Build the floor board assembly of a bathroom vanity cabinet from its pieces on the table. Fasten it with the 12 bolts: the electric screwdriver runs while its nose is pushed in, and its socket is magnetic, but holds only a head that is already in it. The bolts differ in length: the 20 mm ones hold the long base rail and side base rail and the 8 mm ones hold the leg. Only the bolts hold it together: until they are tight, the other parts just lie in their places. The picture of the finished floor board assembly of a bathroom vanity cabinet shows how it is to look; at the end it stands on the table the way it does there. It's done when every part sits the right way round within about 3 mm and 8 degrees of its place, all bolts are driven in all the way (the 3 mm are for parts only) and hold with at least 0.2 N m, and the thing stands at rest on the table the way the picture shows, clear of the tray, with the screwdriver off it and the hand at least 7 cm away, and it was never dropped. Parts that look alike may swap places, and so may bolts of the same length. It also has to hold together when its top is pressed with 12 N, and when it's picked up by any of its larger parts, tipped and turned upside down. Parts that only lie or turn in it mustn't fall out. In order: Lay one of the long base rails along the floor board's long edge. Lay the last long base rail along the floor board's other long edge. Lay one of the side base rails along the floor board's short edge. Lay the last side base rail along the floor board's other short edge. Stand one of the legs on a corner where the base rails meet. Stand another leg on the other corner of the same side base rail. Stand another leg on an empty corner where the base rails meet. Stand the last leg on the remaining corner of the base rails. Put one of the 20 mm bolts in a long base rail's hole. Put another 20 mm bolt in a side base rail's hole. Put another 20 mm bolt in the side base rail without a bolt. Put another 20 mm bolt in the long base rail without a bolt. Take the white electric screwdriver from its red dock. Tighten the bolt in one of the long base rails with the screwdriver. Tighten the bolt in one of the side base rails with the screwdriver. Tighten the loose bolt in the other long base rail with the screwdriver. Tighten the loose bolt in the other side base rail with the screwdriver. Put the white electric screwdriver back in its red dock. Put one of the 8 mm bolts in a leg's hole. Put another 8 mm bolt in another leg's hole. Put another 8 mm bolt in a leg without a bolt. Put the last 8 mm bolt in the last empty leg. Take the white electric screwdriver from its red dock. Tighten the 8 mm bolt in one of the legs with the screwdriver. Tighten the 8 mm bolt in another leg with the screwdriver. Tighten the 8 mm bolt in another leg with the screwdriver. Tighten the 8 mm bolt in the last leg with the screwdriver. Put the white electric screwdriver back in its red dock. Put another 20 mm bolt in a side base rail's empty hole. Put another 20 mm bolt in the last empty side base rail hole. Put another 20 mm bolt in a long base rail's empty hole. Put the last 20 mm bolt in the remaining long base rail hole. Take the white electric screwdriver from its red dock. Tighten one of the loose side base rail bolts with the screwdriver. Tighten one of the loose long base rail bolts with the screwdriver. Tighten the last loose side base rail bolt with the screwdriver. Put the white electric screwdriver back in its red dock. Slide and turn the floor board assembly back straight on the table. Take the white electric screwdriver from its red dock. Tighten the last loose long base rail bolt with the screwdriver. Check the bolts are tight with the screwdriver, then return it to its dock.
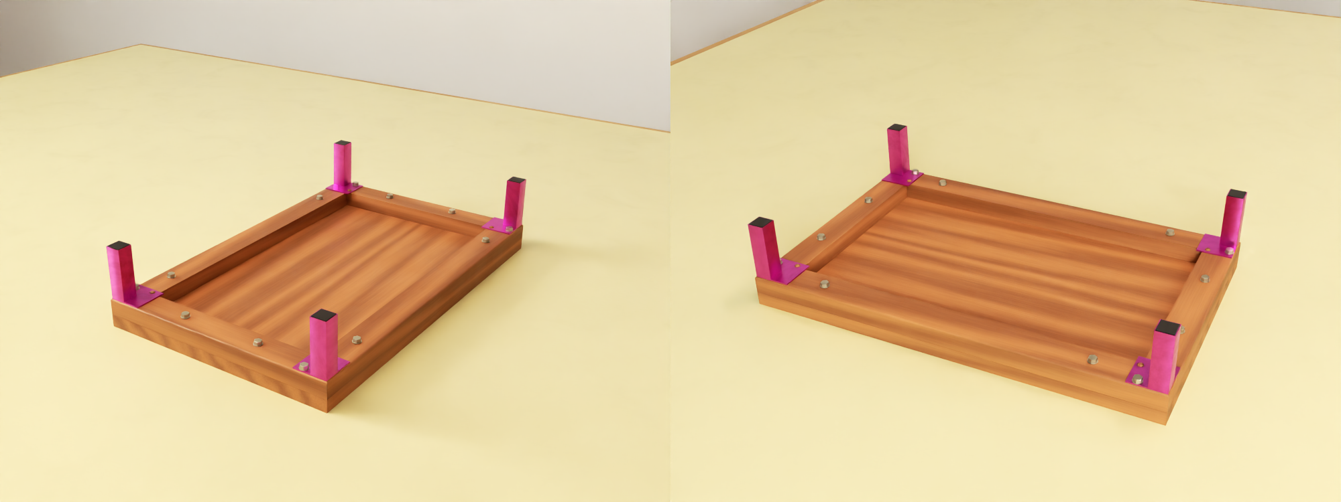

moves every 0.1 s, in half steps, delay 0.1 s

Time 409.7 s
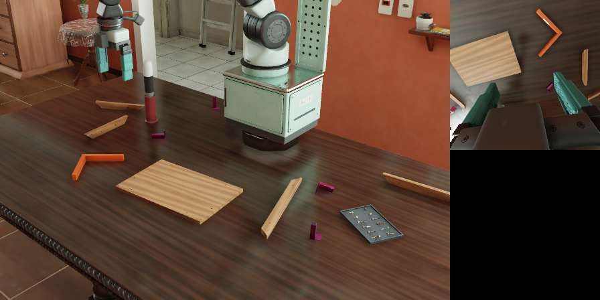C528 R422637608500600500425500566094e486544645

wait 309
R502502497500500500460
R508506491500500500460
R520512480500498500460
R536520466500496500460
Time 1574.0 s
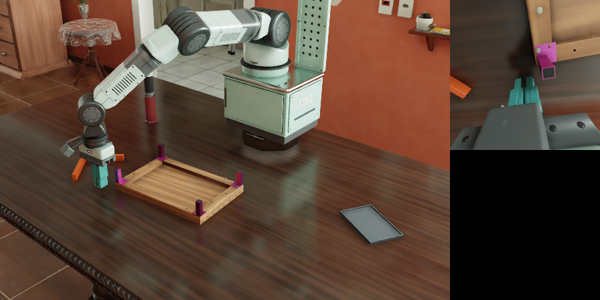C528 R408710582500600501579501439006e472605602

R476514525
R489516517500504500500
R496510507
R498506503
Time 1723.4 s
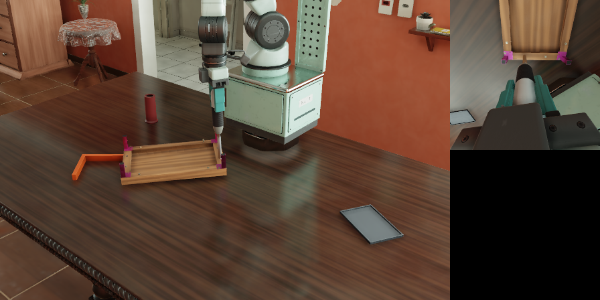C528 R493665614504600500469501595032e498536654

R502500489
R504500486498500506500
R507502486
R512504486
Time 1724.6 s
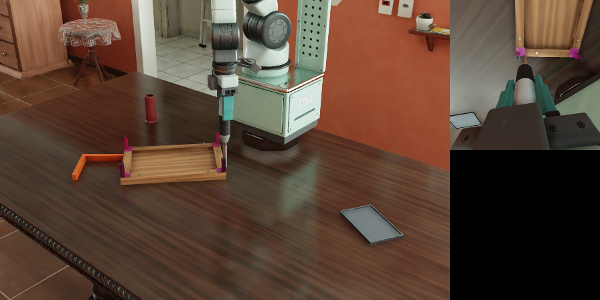C528 R499667603500600500470500595032e499537644

R514498468e492510483
R511498464
R507498467
R505500467
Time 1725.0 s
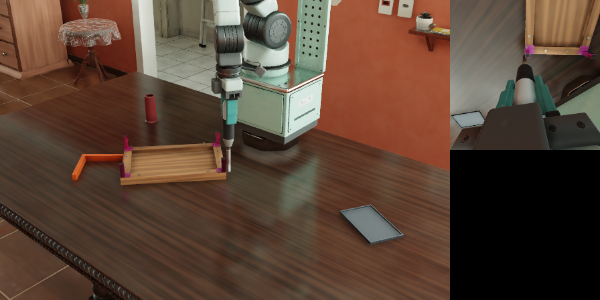C528 R502667596500600500470501595032e498539640

R504500464
R504498462
R502498463
R504498464
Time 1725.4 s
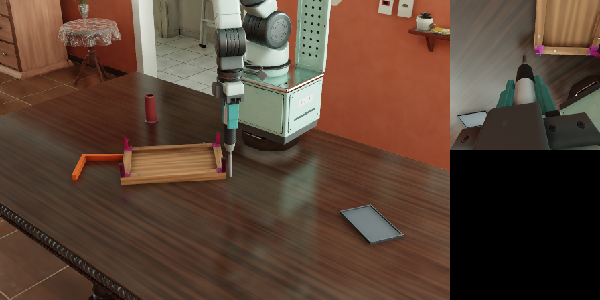C528 R502667589500600500470500595032e497541636

R504498462
R504498462
R502498463
R501498465
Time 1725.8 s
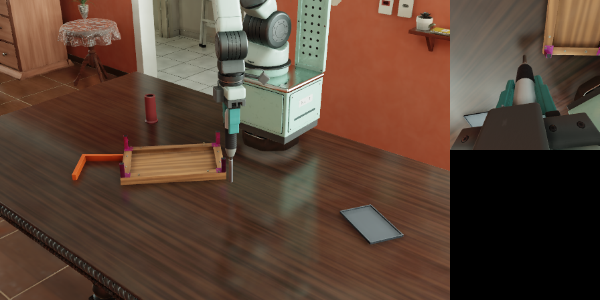C528 R503667581500600500470501595032e496544632

R501498465
R497498465
R496498466
R491496466
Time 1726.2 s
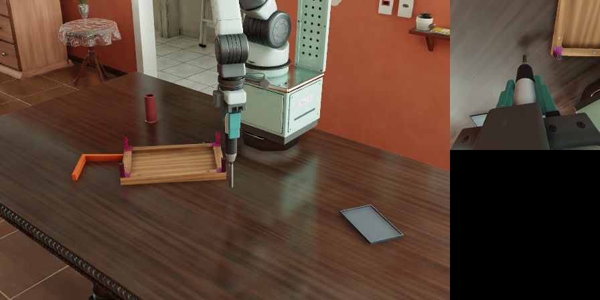C528 R503667574500600500470500595032e495547628

R490496467
R490498467
R491500466
R491500466
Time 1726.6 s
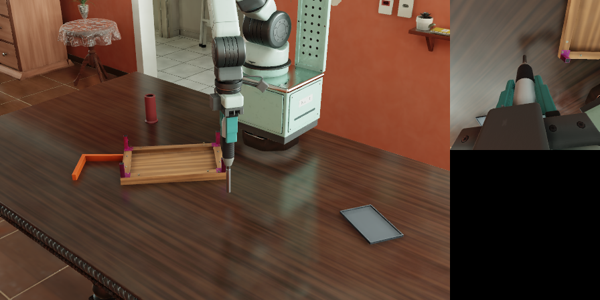C528 R501667567500600500470500595032e494549624

R491498466e487518484
R492498468
R491498470
R489498469
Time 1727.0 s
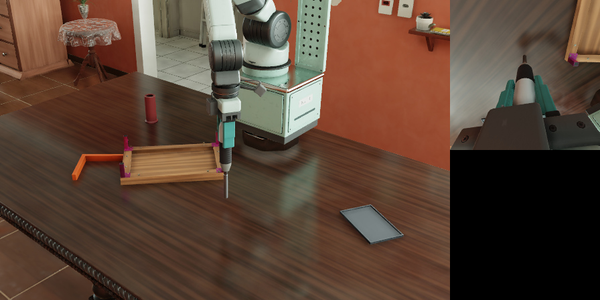C528 R499667560500600500470500595032e491553621

R489498469
R491498470
R493498474
R494498480
